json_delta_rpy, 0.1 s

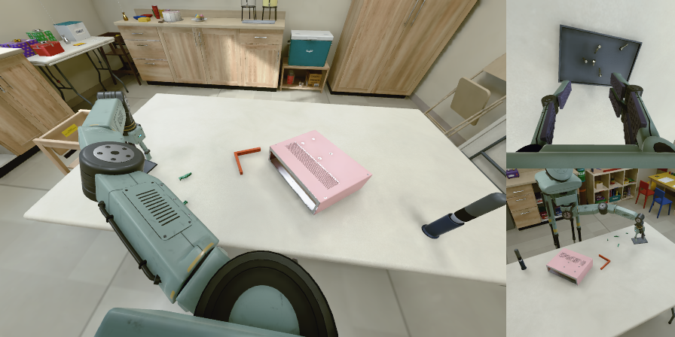R 696 570 58, 1 17 -99, 12 98 17, 62. Base. Camera 233 11 573, 65 9 -75, 13 -99 0

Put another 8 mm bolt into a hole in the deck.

{"arm": {"position": {"x": -2.3, "y": -0.1, "z": 2.0}, "rotation": {"roll": -0.8, "pitch": 0.2, "yaw": -6.9}, "grip": 0.43}}
